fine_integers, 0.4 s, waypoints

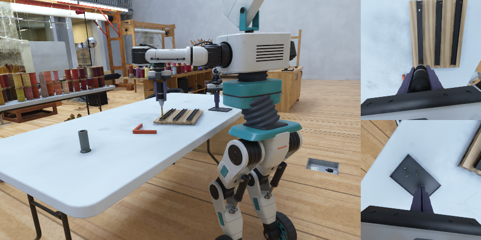R 546 -151 20, 0 0 -100, 47 88 0, 2. L 453 321 151, 0 0 -100, -57 -82 0, 37. Base. Camera -877 878 409, 86 -44 -26, -47 -88 -5
54640,-15108,2007,7615,30451,-43,172,45270,32125,15071,-29937,9461,42,3716,0,0,0

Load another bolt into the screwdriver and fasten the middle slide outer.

54328,-14208,5410,8849,30434,1273,12,45412,30649,17581,-29924,9477,40,1020,-25,0,5
